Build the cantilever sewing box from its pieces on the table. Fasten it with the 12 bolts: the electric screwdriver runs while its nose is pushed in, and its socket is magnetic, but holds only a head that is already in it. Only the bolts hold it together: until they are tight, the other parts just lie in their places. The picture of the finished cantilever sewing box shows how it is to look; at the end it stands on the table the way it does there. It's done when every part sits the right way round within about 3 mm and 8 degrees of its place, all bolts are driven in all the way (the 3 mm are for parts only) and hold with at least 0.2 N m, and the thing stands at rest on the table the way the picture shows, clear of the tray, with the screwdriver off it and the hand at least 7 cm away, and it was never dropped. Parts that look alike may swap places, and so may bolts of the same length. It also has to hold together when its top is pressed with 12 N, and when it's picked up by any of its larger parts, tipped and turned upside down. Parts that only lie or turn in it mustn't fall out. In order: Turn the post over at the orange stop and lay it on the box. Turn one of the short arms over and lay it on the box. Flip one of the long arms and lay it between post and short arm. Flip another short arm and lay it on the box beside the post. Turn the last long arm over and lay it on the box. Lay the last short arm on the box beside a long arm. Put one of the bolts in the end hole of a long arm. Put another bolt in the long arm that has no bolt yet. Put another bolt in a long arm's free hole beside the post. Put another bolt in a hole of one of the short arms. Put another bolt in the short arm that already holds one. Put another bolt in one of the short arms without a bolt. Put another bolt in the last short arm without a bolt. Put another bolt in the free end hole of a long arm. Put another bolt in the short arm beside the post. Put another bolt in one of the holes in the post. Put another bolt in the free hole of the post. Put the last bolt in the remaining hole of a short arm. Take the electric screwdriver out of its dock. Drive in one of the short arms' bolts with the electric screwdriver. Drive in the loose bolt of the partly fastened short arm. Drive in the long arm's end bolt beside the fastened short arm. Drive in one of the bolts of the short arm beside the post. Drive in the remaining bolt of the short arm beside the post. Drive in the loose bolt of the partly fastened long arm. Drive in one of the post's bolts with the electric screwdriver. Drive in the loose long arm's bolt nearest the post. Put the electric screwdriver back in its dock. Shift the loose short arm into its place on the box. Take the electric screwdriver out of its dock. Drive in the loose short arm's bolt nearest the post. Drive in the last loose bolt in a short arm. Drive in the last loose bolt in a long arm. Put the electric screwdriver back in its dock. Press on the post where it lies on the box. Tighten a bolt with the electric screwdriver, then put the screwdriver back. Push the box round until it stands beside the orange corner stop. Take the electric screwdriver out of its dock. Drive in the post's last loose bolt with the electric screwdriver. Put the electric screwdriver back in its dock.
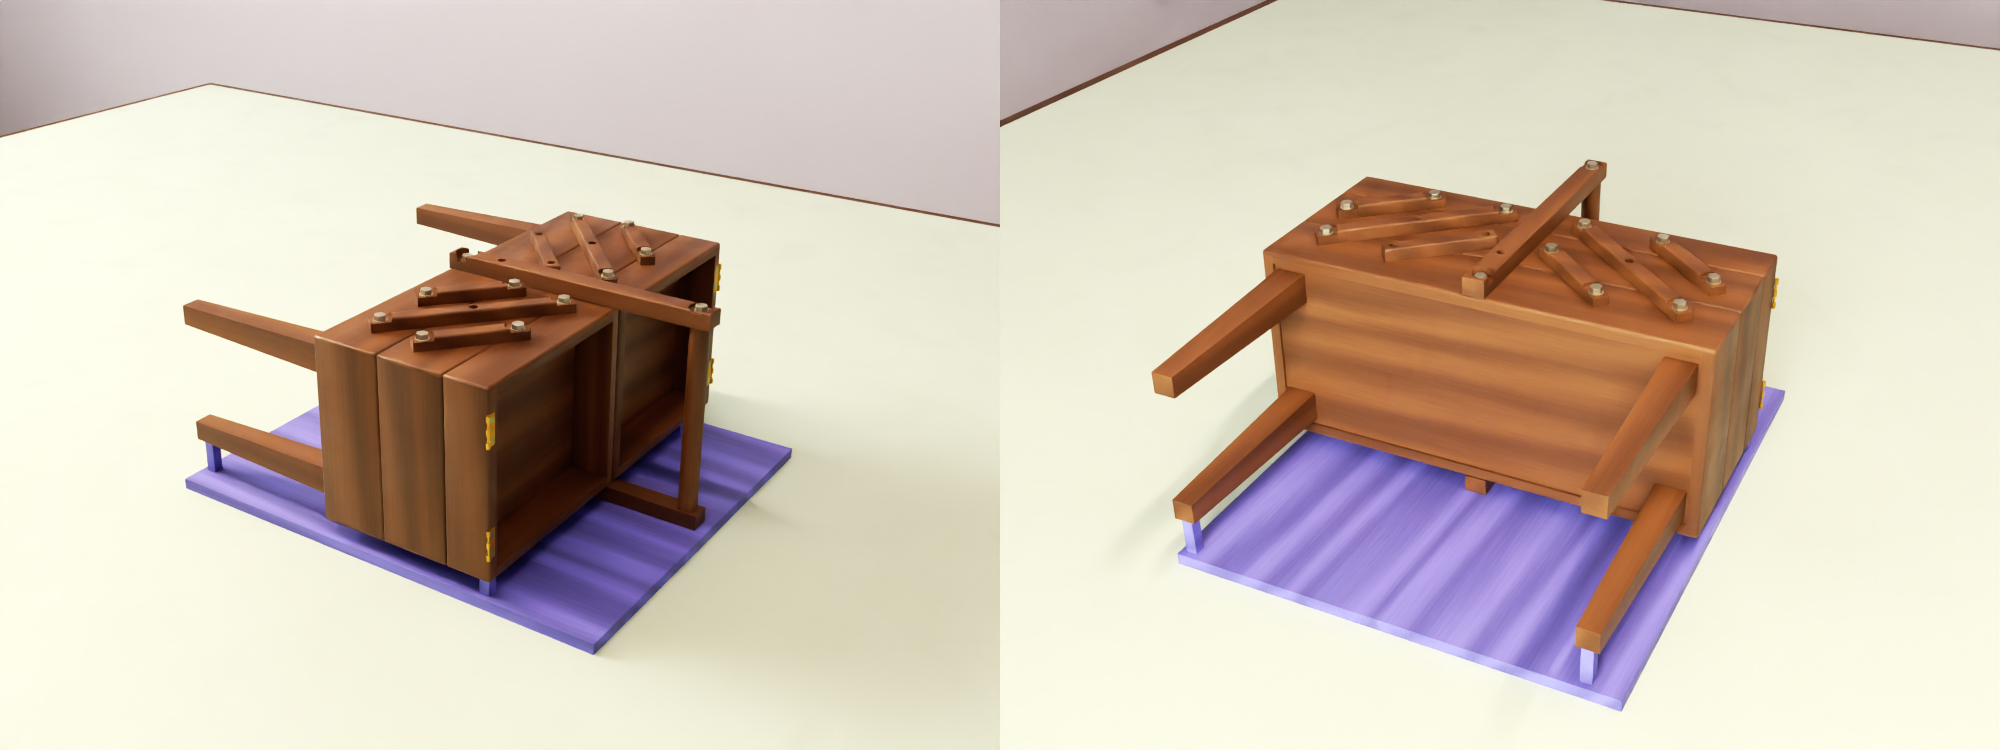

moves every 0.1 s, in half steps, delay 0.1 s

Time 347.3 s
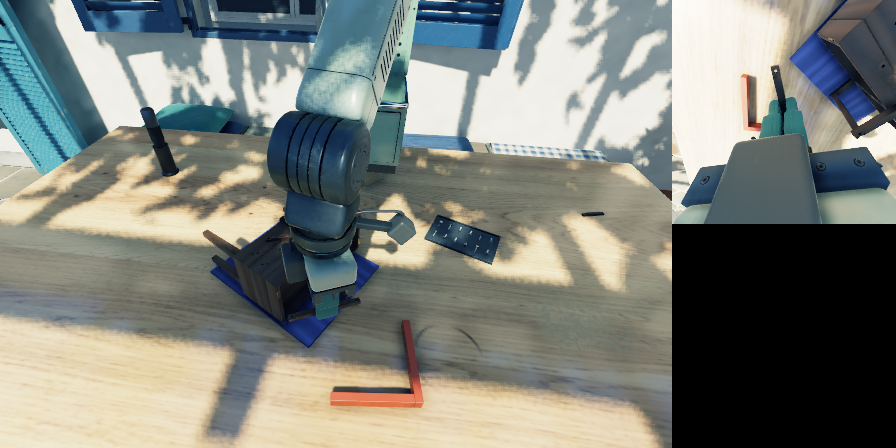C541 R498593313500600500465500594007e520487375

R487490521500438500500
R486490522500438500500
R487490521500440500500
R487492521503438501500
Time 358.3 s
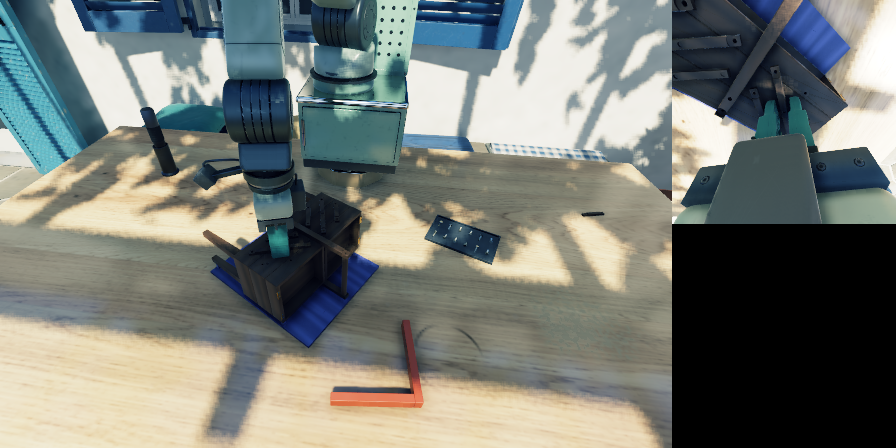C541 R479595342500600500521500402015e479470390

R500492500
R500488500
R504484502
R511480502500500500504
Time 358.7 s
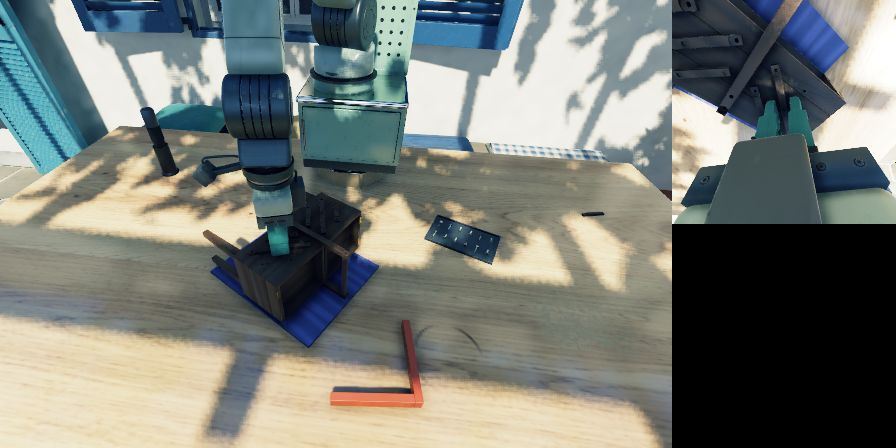C541 R479593342500600499521500402015e479469391

R530474509
R553468517500500500503
R576470526
R591480531502502499500
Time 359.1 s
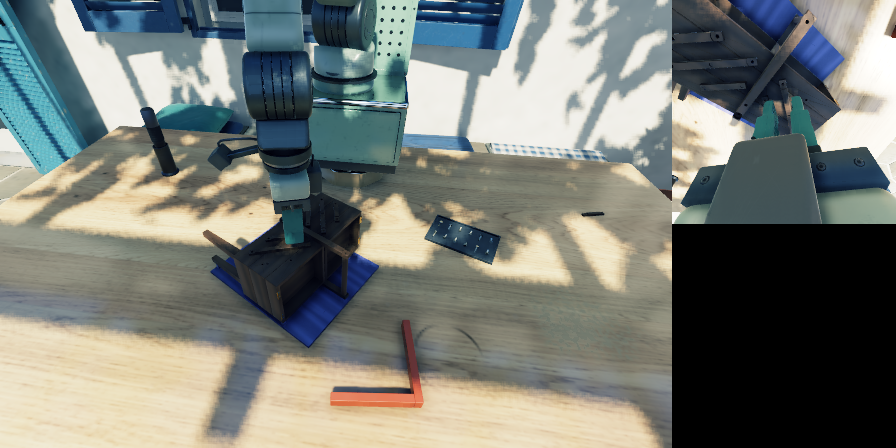C541 R487588345499600499521499402018e483465394

R599492532
R602500533500502500503
R603504534
R600506534500502500505
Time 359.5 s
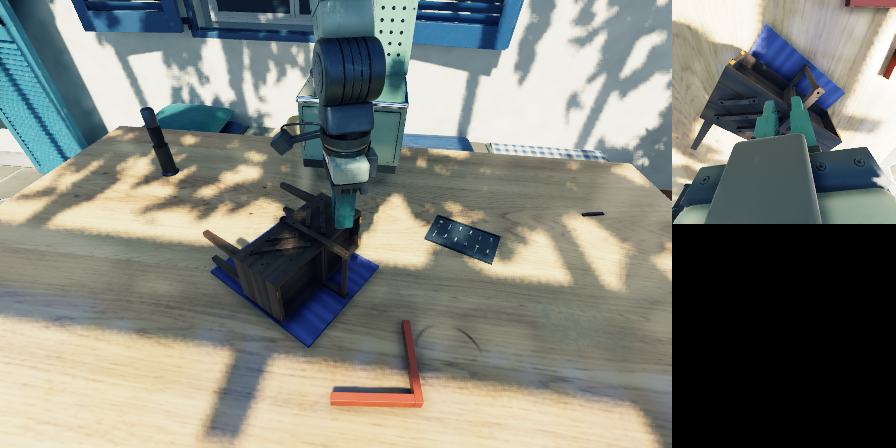C541 R507586352499600499519499402021e494460396

R600508534
R600508534
R600508534
R602510533502502499503
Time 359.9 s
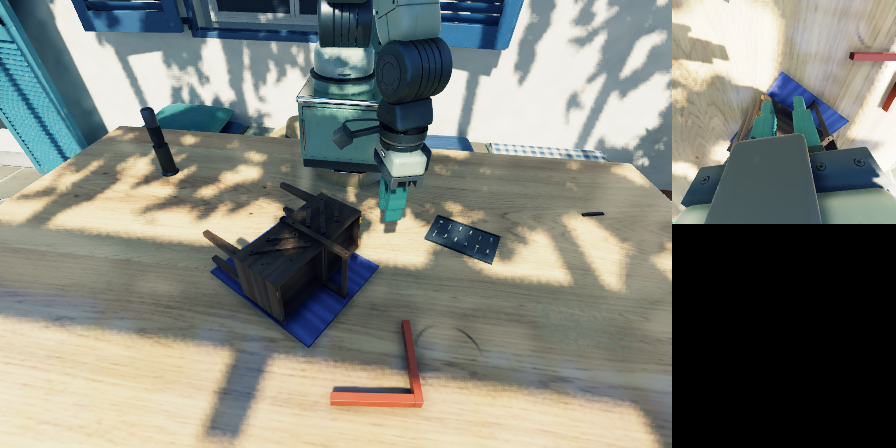C541 R528588359499600499519500402023e508459396

R602510533
R602512533
R603512534
R599512532499502498503e575512515
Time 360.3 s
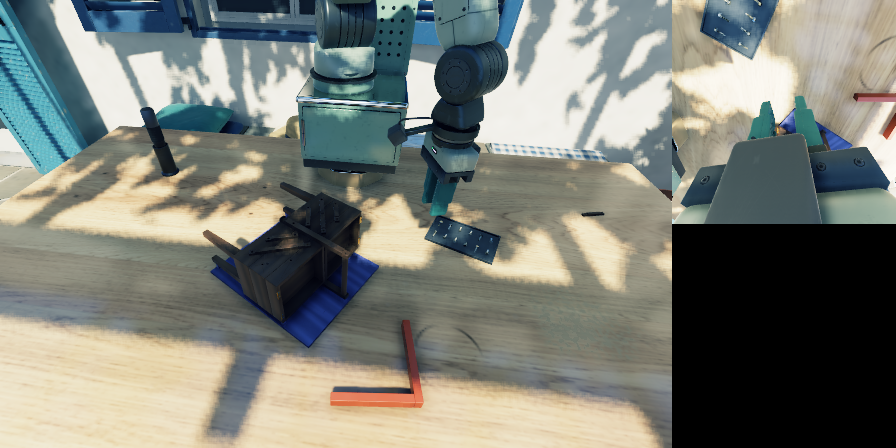C541 R549590366500600500518500402026e522460397

R602512533
R604514533500502500500
R599514532
R602514533500502500504
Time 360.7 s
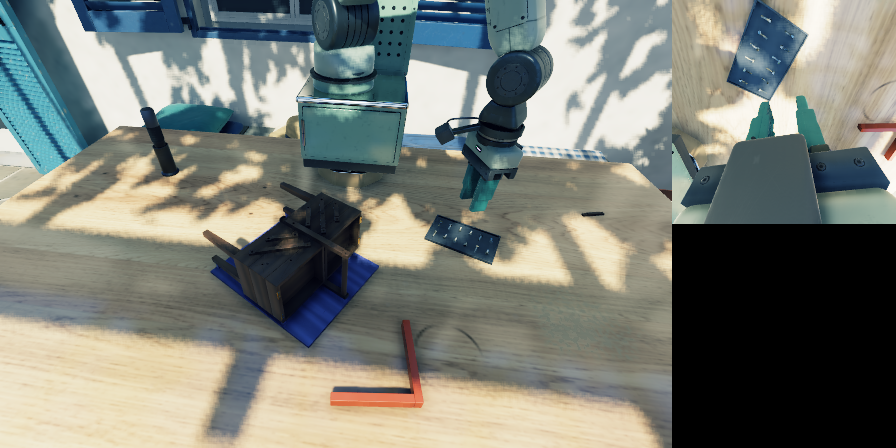C541 R570593373500600500516500401029e538463400

R602516533
R599518532
R600518534
R601518535500502500503
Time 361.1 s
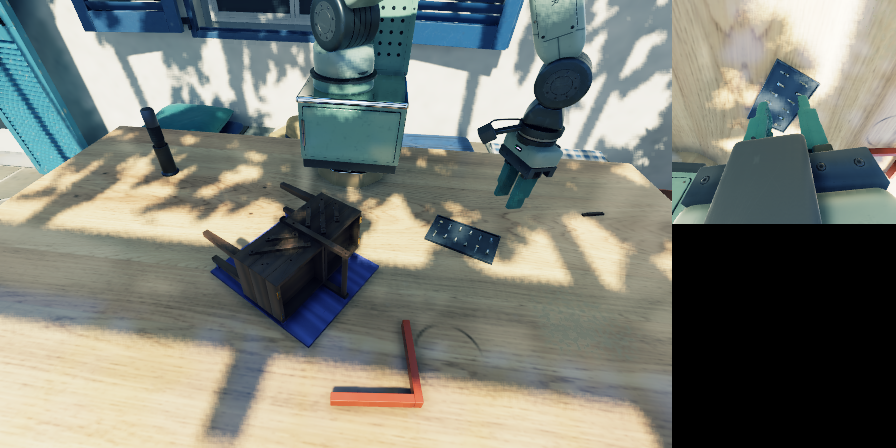C541 R591596380500600500515500401033e551469404

R602516533
R602516533
R601518531
R599520532499502498503
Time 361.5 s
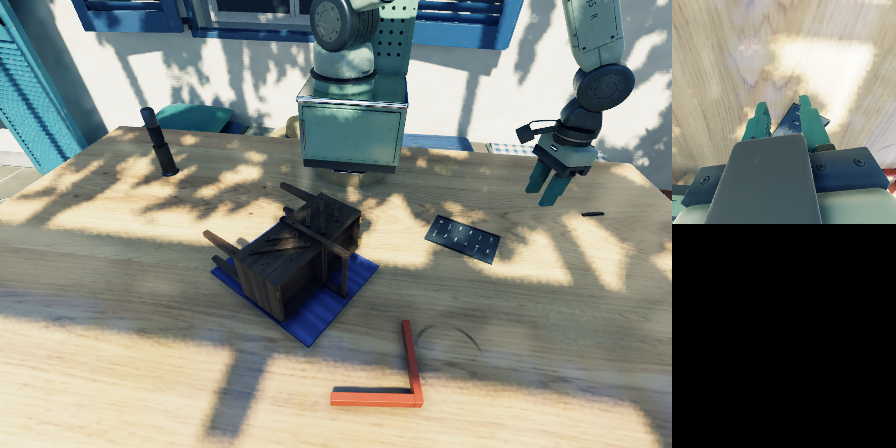C541 R612600387499600500515500401036e564476408

R602522533
R600522534
R599522532
R600524534502502499503
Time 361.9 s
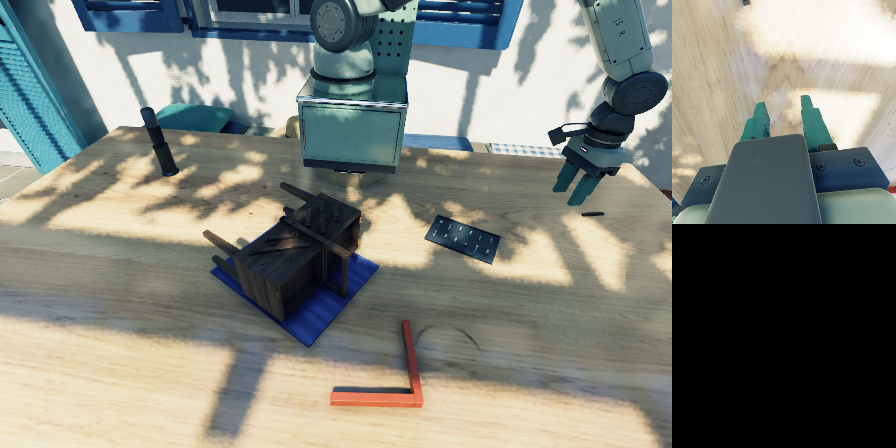C541 R632604394500600500514500401039e576487413

R597528533
R589530532
R577532525
R562532521
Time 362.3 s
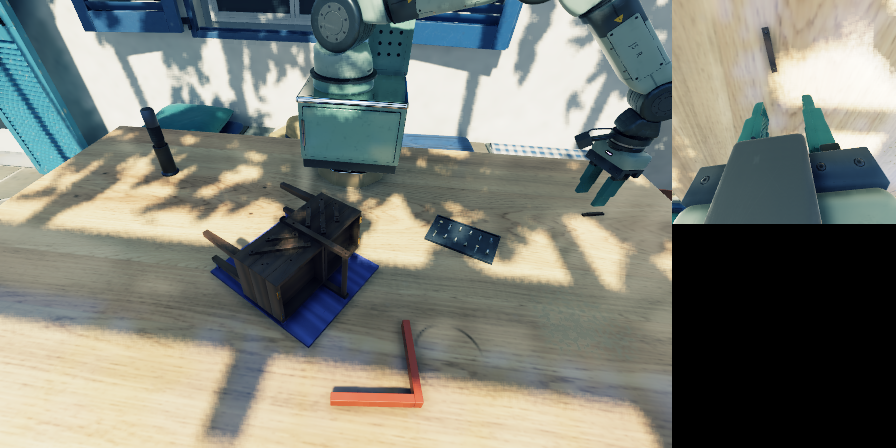C541 R652610401500600500513500401042e586503418

R543528514499502498500
R526520509499500498504
R513512501
hold
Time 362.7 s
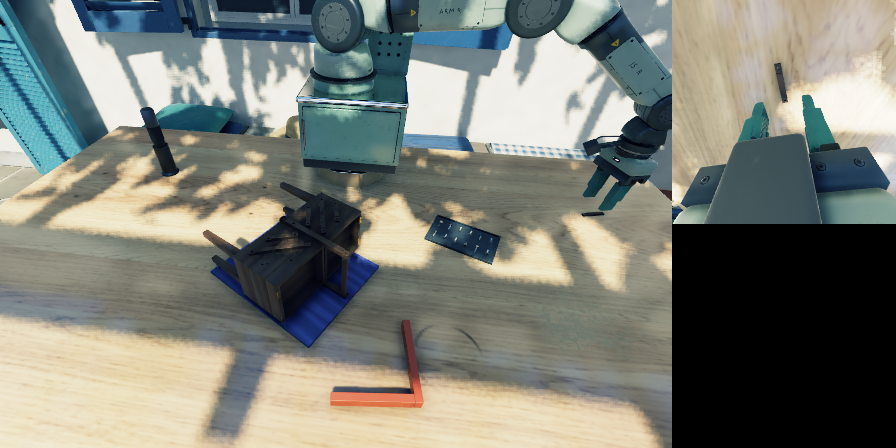C541 R659615403500600500512500401044e590517422

R501502502500500500497
hold
hold
hold
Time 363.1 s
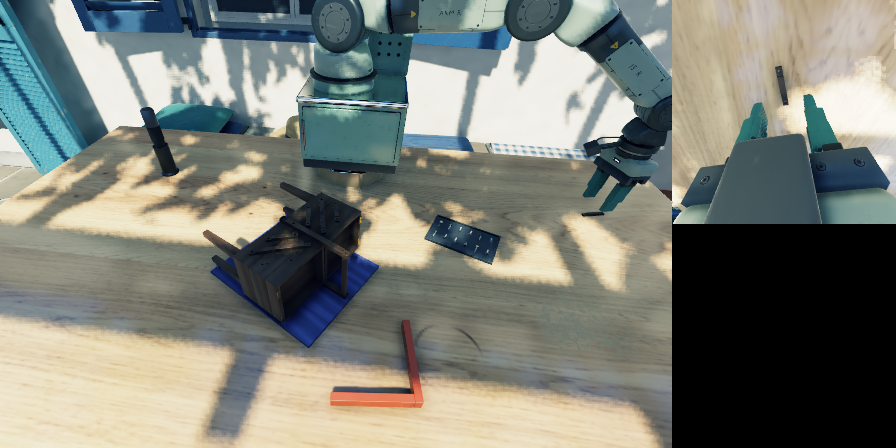C541 R660615403500600500512500401043e591518422

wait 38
R500502500500500500495
R503506501
R507512500500500500481
R511520502
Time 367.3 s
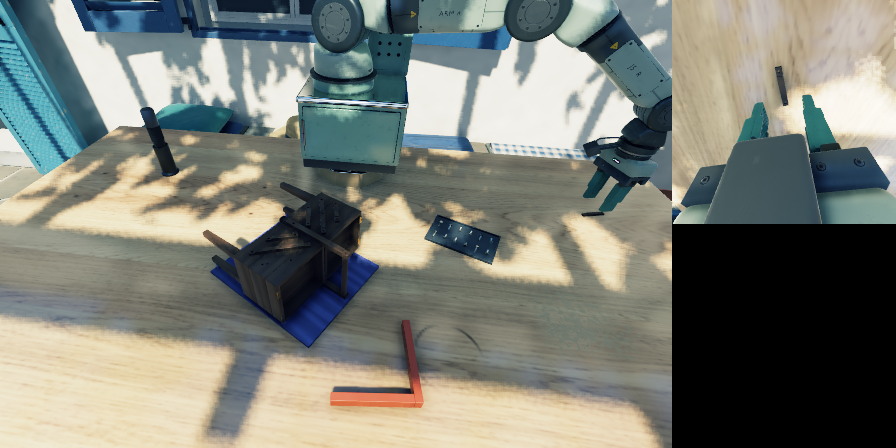C541 R660616403500600500512500401039e591518422

R514528503500500500494
R514532503
R510528500
R504520499
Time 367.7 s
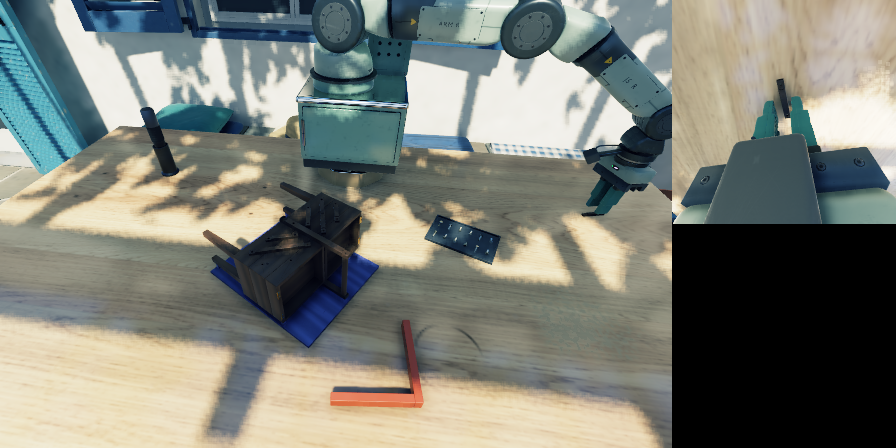C541 R663621404500600500512500401019e592527423

R502514499
R502508499
R502504499
hold
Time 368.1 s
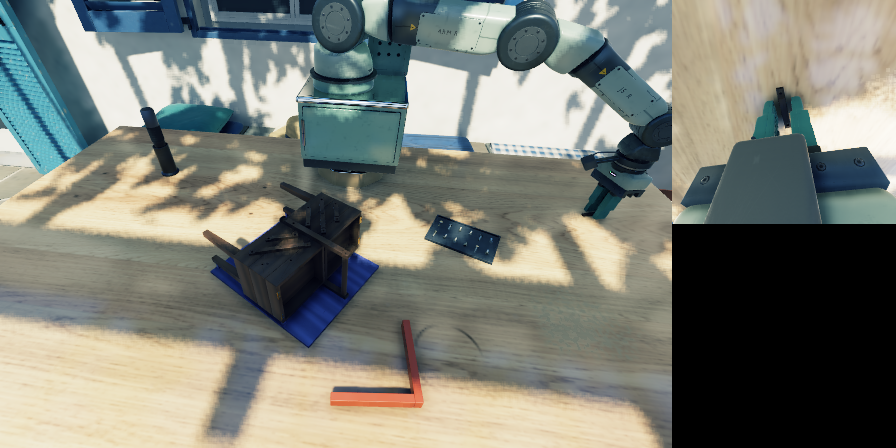C541 R663624404500600500512500401019e592531424

hold
R498500501500500500487
hold
R500500500
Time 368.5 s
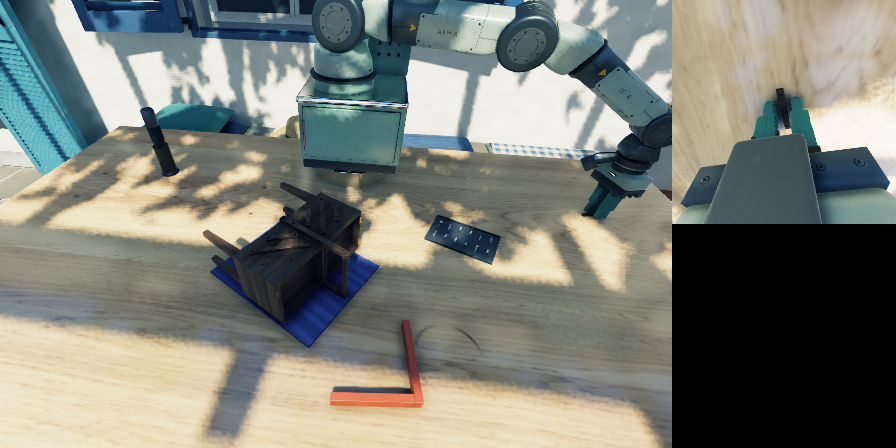C541 R663624404500600500512500401015e592531424

hold
R500498500
R497490499500500500497
R491476497500500500504
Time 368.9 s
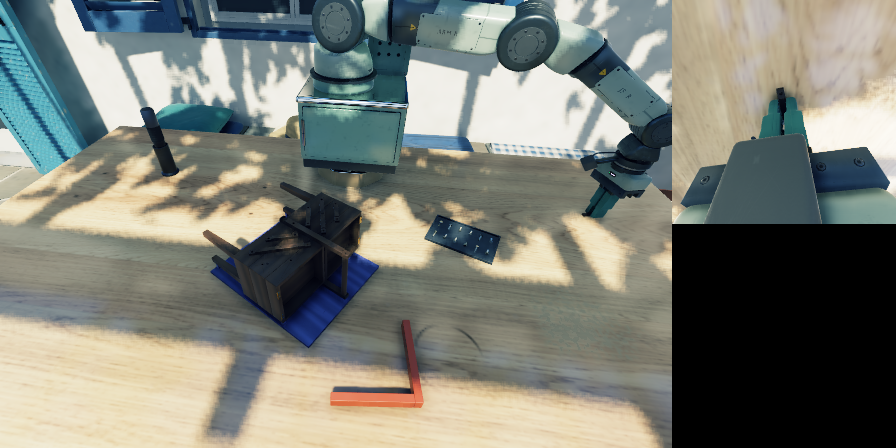C541 R663624404500600500512500401008e592531424

R475458488
R456444481
R438440477
R424444474
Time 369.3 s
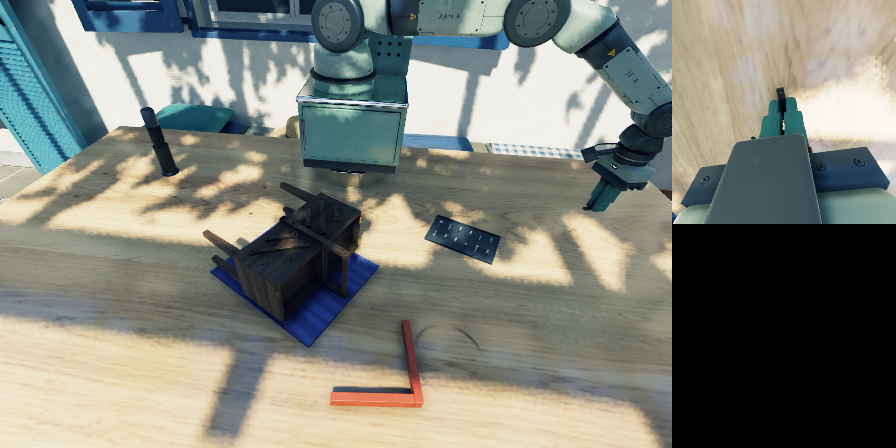C541 R658616402500600500512500401008e590517421

R413452467500498500500
R408460468
R402462465
R403466467
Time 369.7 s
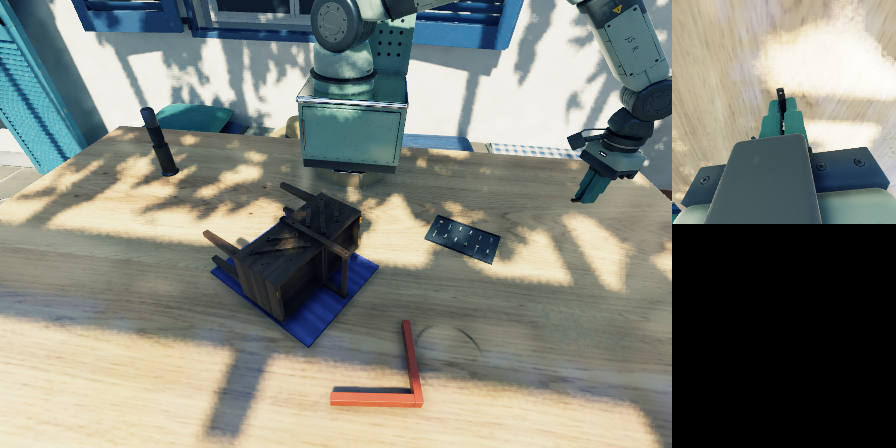C541 R641606395501600500513499401008e581496415

R400470463501498502500e448436480
R403474464
R402474462
R403476467501498502500
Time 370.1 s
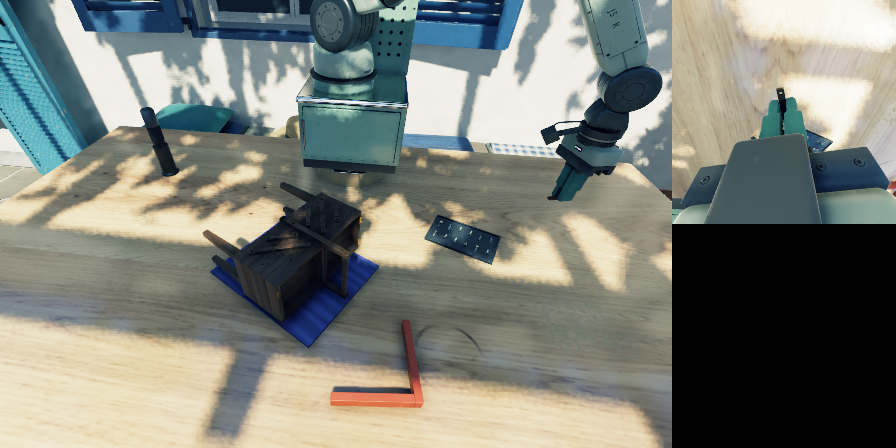C541 R621600388501600500514500401008e570481410

R400480466
R399482465
R402484465
R403484464498498501500
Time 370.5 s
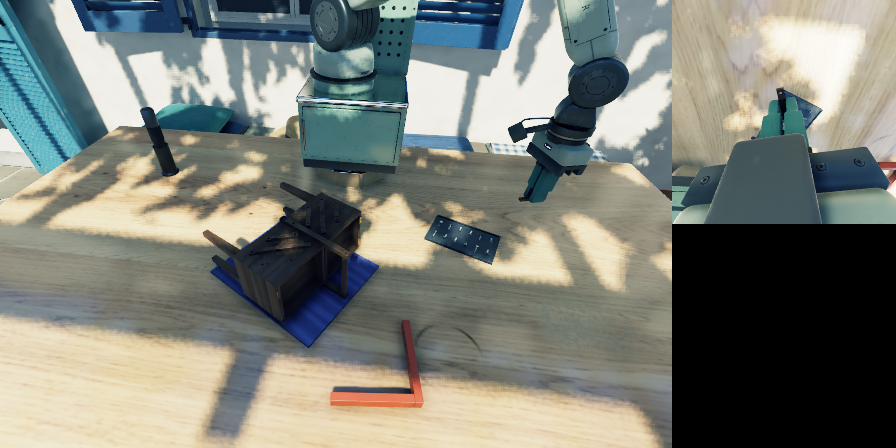C541 R601596381500600500515500401008e557472405

R403484464
R403484464500498500500
R402486462
R399488462
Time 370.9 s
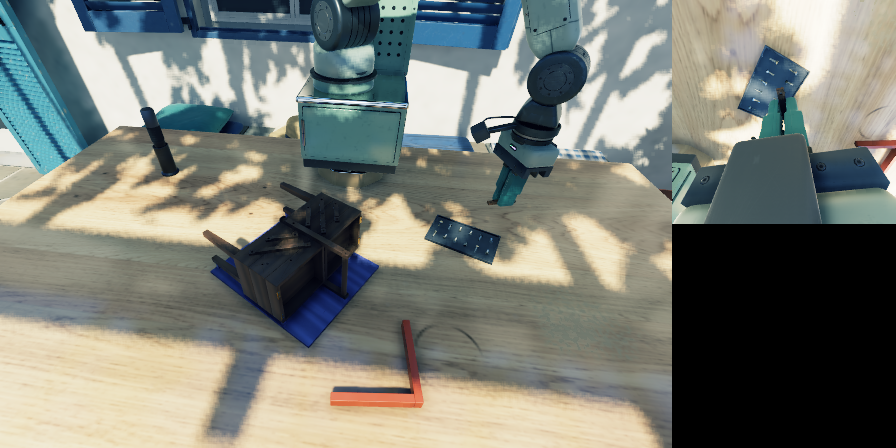C541 R581592373500600500516500401008e545466401

R400488463
R400488463
R400488463500498500500
R400490463
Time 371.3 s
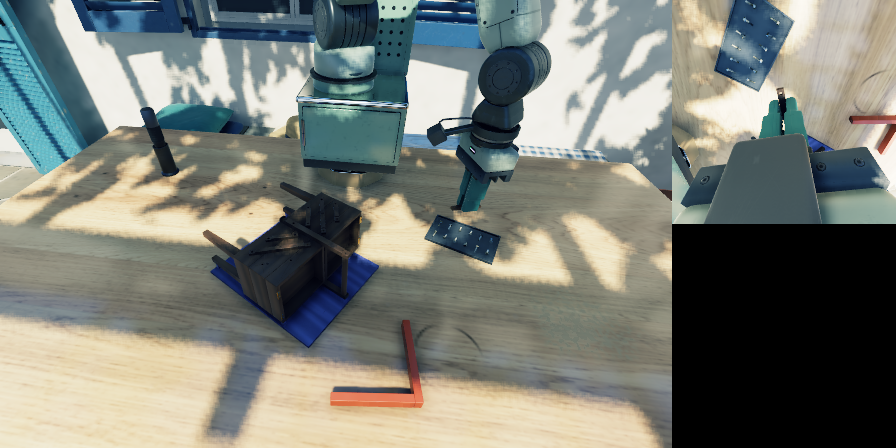C541 R560590365500600500517500401008e531462398

R402492465
R402492465499498503500
R402492465
R400494463500498500500
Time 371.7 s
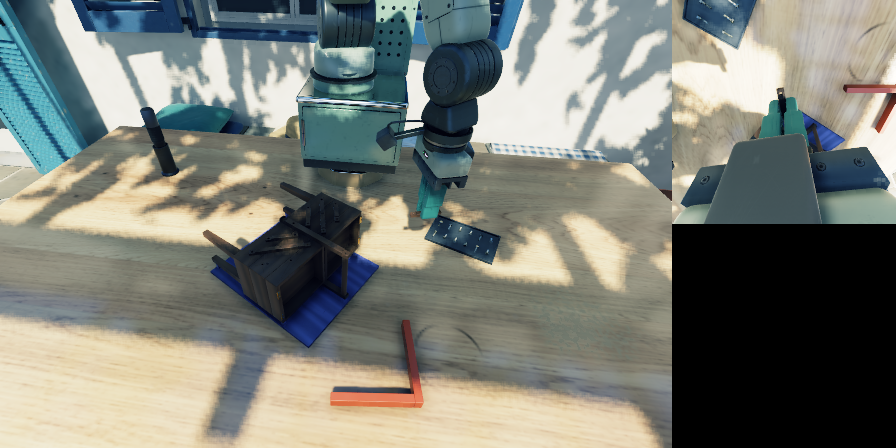C541 R539588358500600500518500402008e517460395

R400496463
R398498463
R402498462
R399498462e446510495
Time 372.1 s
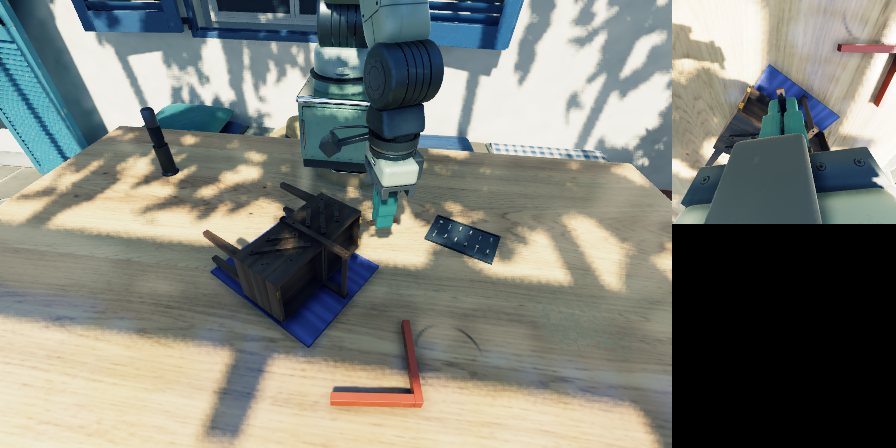C541 R519587350500600500519500402008e503461394

R400500463498498501500
R402502465
R402506465
R408510468500498500500
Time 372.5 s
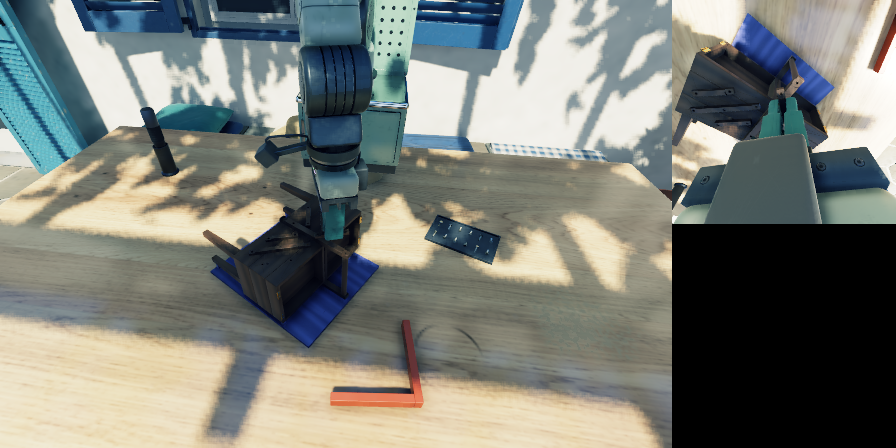C541 R498587342500600499520499402008e491464392

R422514473
R439518478
R461518485
R477514491
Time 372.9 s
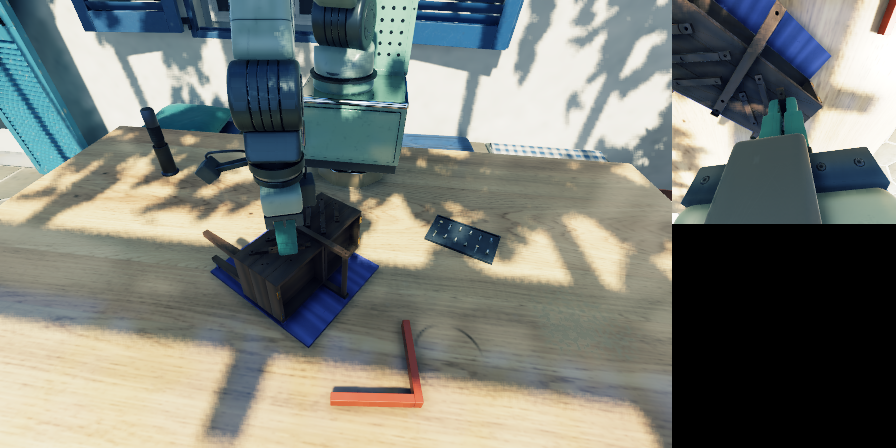C541 R482590336500600500521500402008e481469390

R492508496
hold
hold
hold
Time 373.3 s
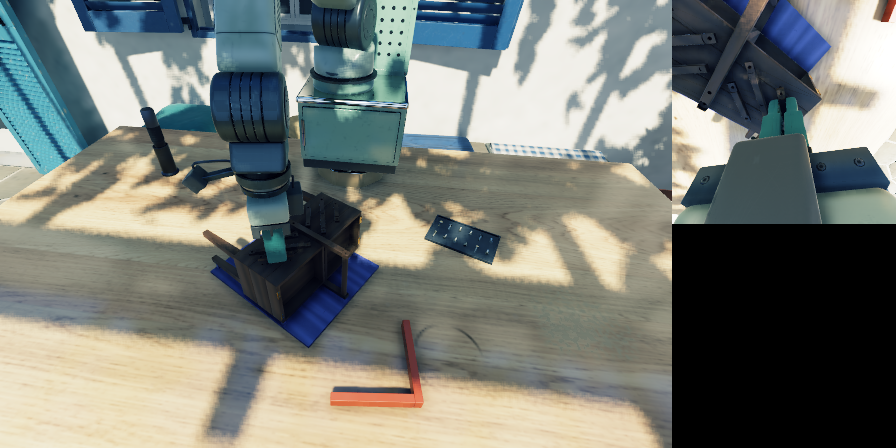C541 R479592335500600500521500402008e479471389

R500500500
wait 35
R500502500
R500506500
R498510501
R498512501
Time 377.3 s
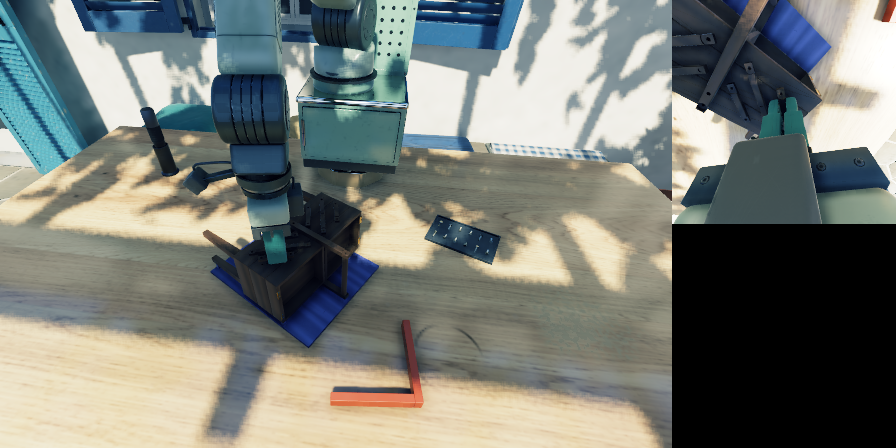C541 R479592335500600499521499402008e479472389

R498510501
R500508500
R500506500
R500506500
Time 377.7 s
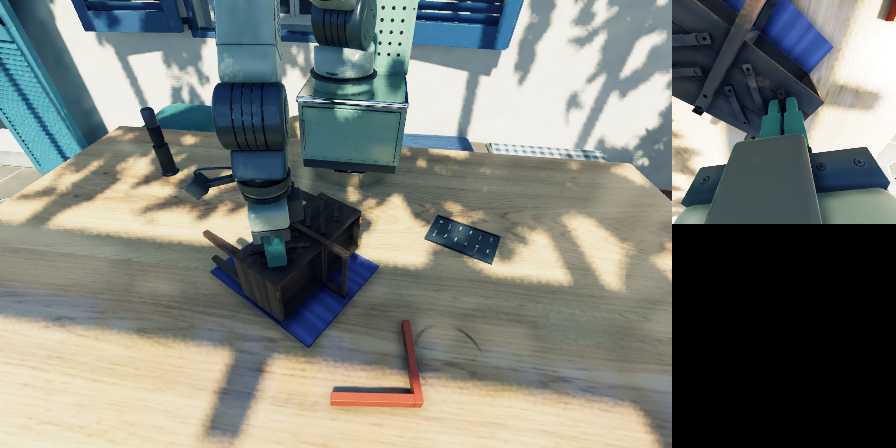C541 R479594335500600500521500402008e479473388

hold
R500502500
R500502500
hold
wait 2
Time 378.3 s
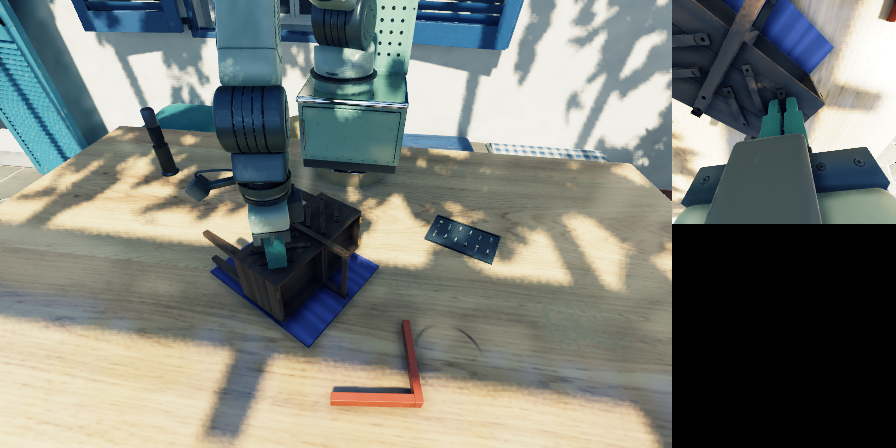C541 R479595335500600499521499402008e479473387

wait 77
R500502500501500502514
R500502500501500502507
hold
hold
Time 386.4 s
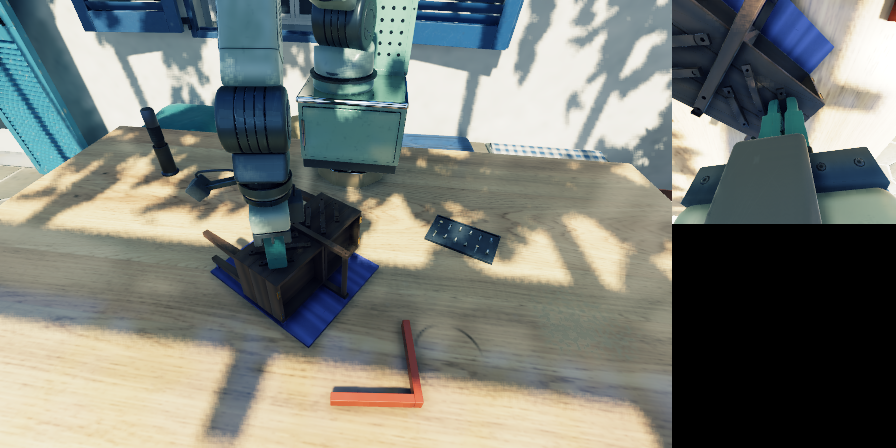C541 R479595335499600500521500402014e479473387

hold
R500498500
R500496500
R500492500
R500488500
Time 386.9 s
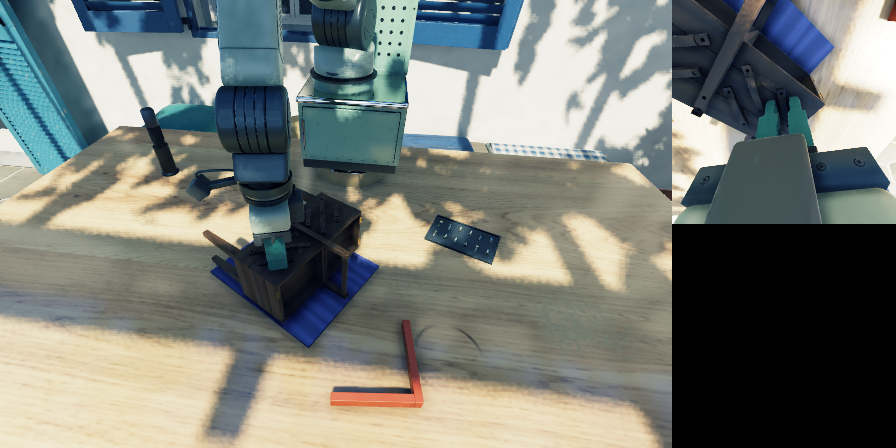C541 R479595335499600500521500402015e479473387

R506484501500498500500
R513480505500496500504
R533476514500492500500
R558470521500488500503
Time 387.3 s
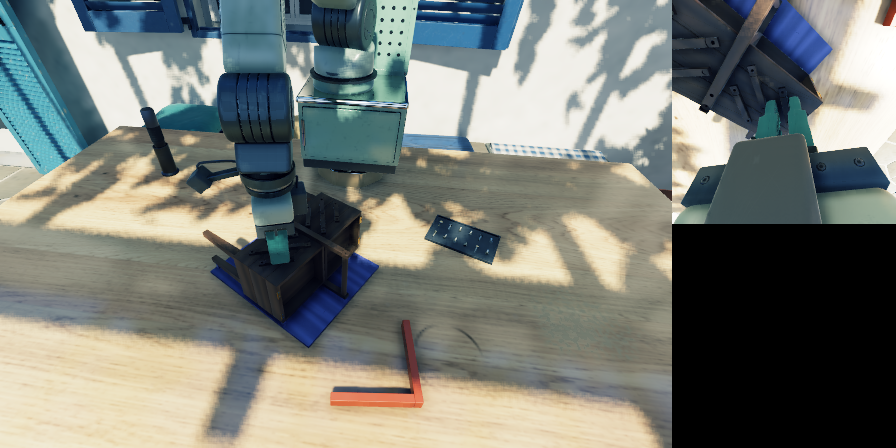C541 R480591336499600500522500403018e480471389

R581474530500484500500
R591482535500480500500
R599496539502478499500
R599506539502480499500
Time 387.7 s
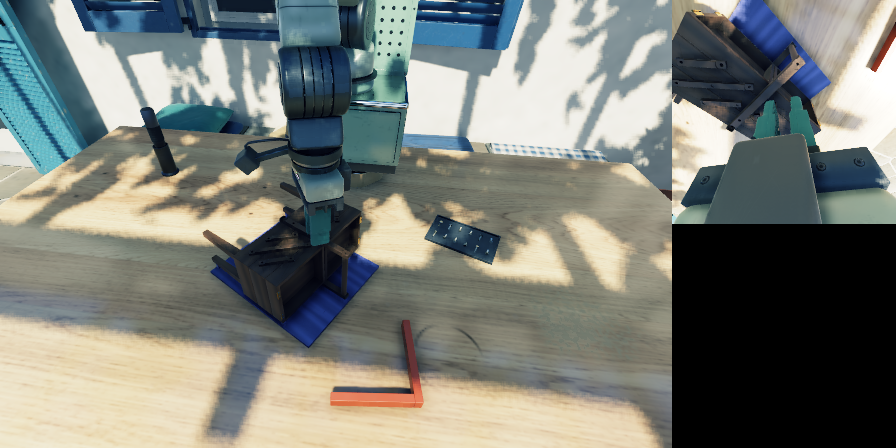C541 R497587343499600499534500406018e488465392

R599514539500480500500
R599520539500480500503
R599528539500478500500
R597532540502478499500
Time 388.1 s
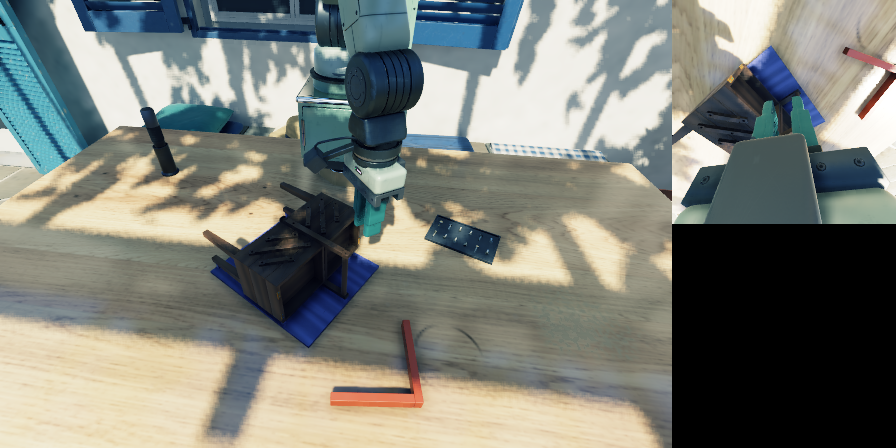C541 R517590351499600500547500412021e499463392

R596536539500480500500
R595538540499480498500
R591540538499480498500
R593542538502480499503
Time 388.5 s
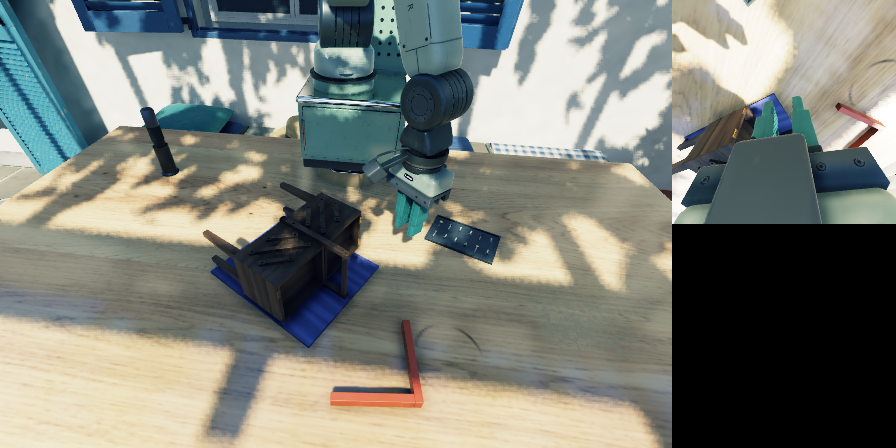C541 R537597359500600499560499420021e513466389

R594546535500482500500
R591548535500482500504e593536498
R586548534500482500500
R586550534500482500500
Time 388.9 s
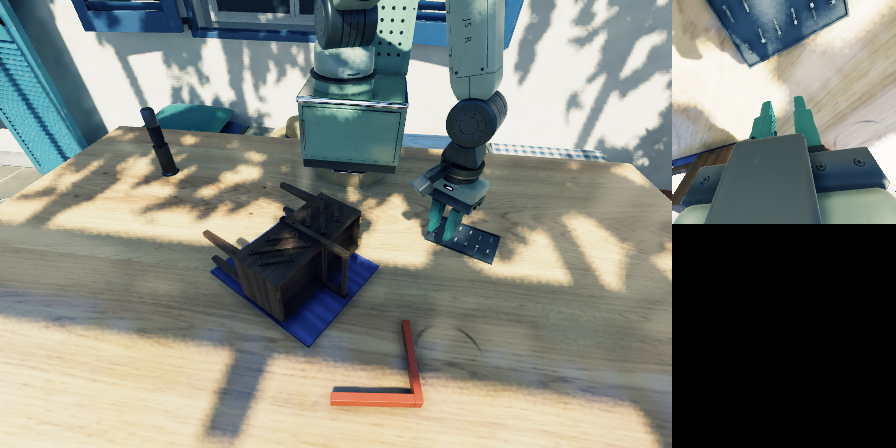C541 R556607367500600500570500429025e530472388

R575550529499484498500
R563550525499486498500
R543540517500490500504
R527528511
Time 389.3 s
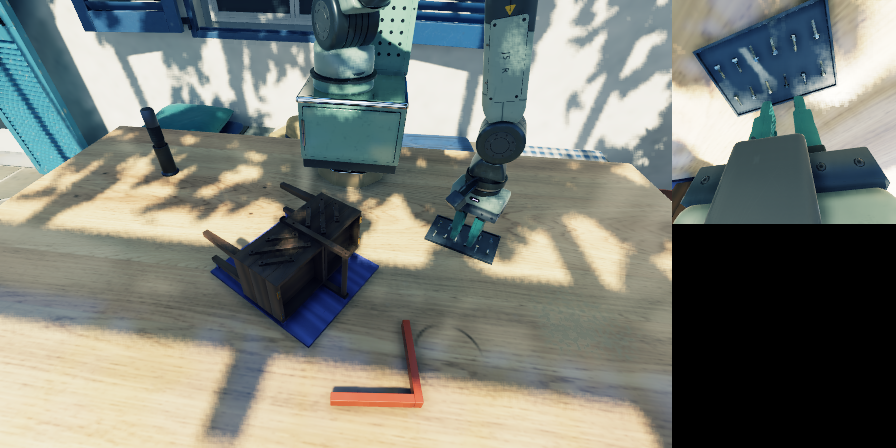C541 R571618373500600500578500437029e546481388

R511514502500498500497
hold
hold
hold
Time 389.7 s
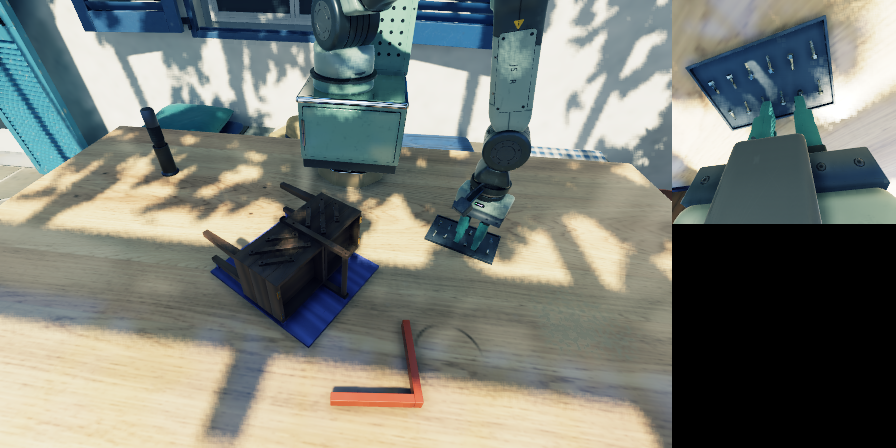C541 R573620373500600500579500438026e550485388

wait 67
R500500500500500500495
R500502500
R498504501500500500487
R497508499
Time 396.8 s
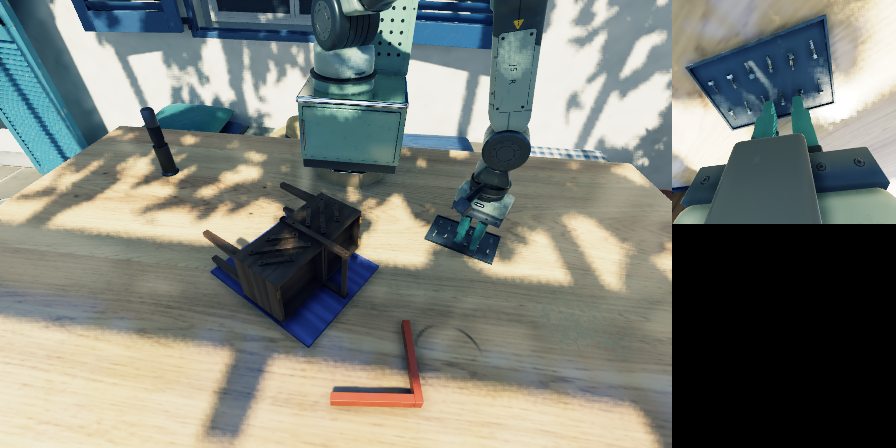C541 R573620373500600500579500438014e550485388

R497512499
R499512498
R502510499
R502506499
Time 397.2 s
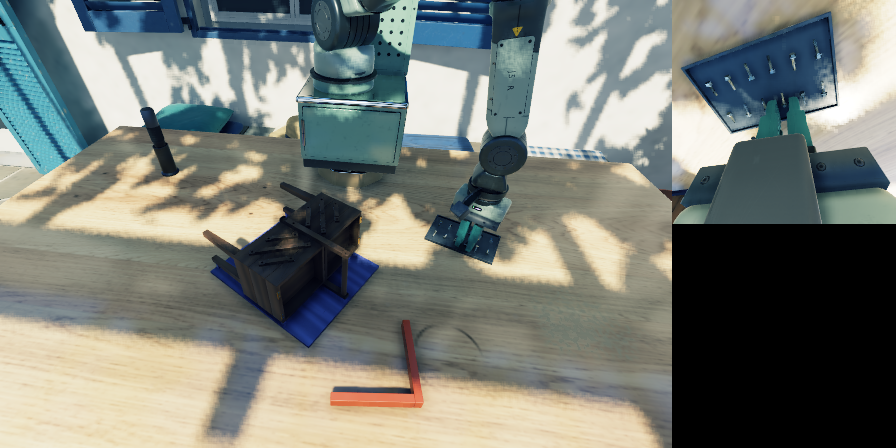C541 R573623373500600500579500438013e551486387

R500506500
R500504500
hold
R500500500499500498487
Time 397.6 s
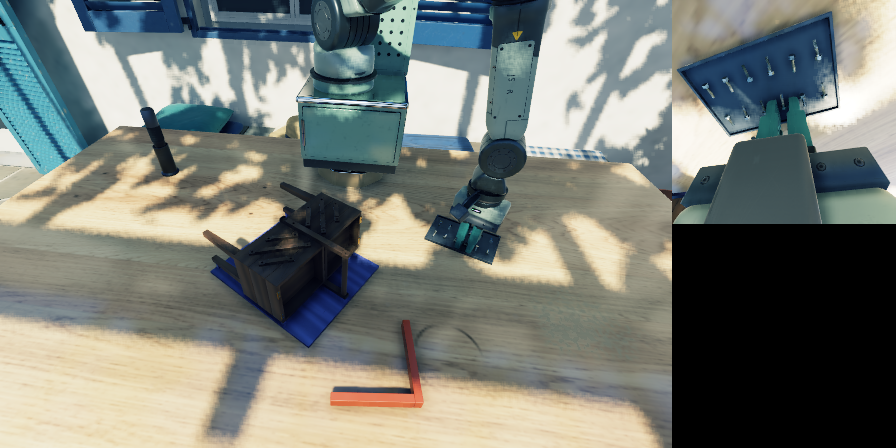C541 R573624373500600500579500438013e551487387

hold
hold
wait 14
R500498500
R500494500
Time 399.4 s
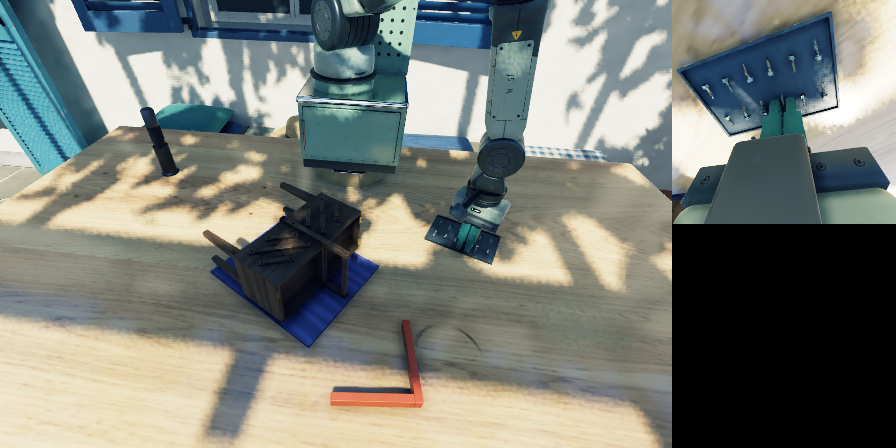C541 R573624373501600499579499438006e551487387

R500490500
R498486501
R497480499499500503500
R490464500498502504500
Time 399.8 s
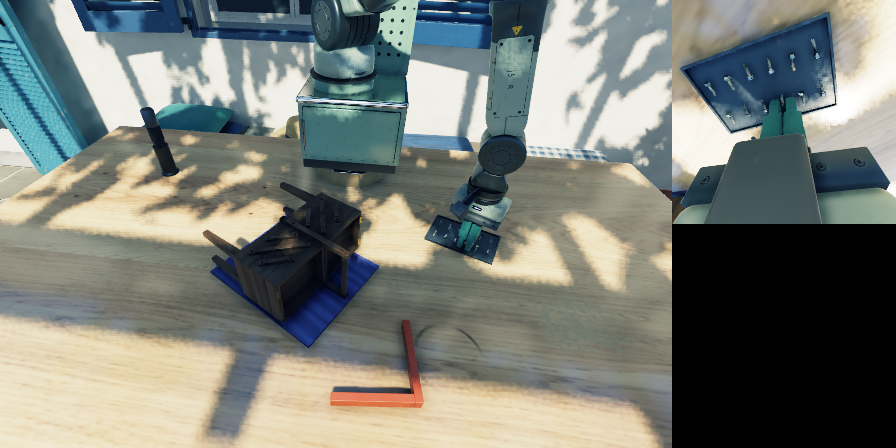C541 R573622373501600499579499438006e550486388

R481444501494506506500
R467428501488510511500
R452424504482516517500
R433426504477520523500
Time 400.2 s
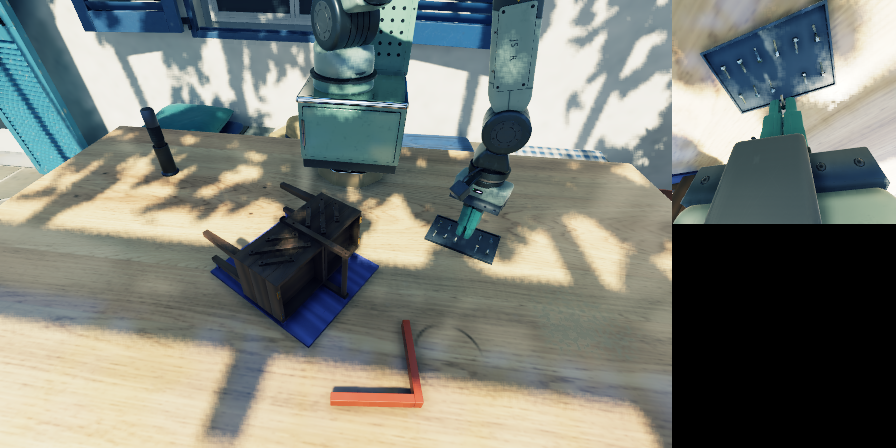C541 R569611373496600495576500435006e549476394

R420432503473524528500
R411438504472528533500
R406446503471530536500
R400450502472532541500
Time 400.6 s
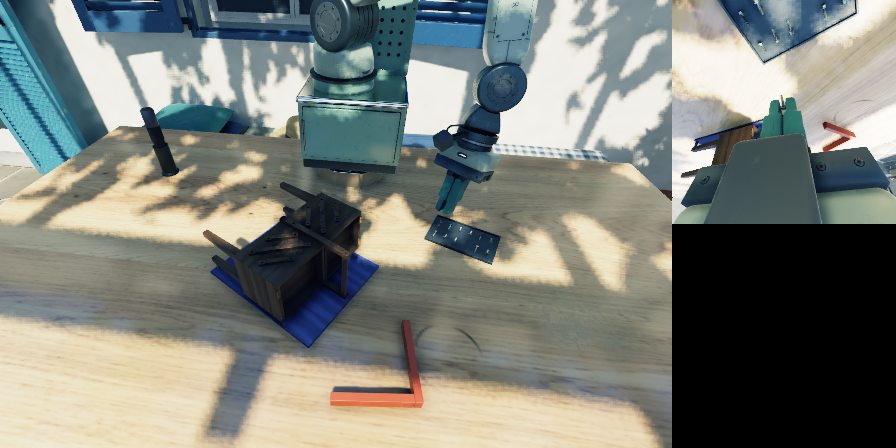C541 R554597374477595480565500424006e557465414

R399456503473532542500e565526567
R400464502475532546500
R399472503478532546500
R399478503481532547500
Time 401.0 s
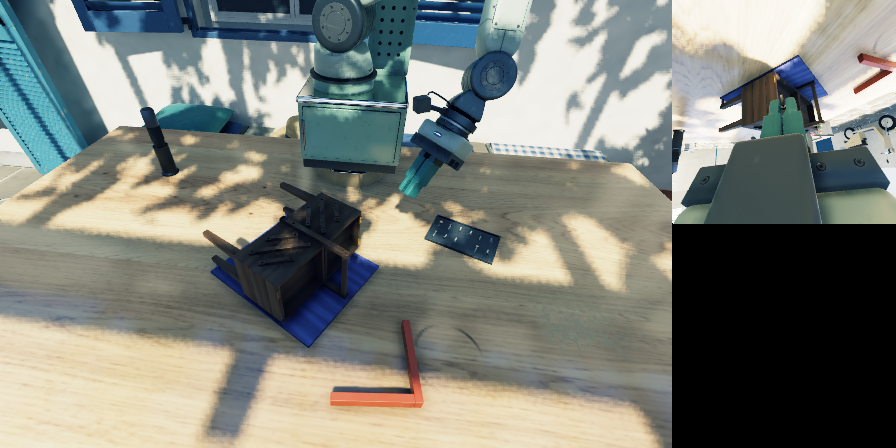C541 R533588375446579472546500411006e569469428

R394484504483532550500
R399490503485530549500
R401494504489530548500
R411502504493528543500
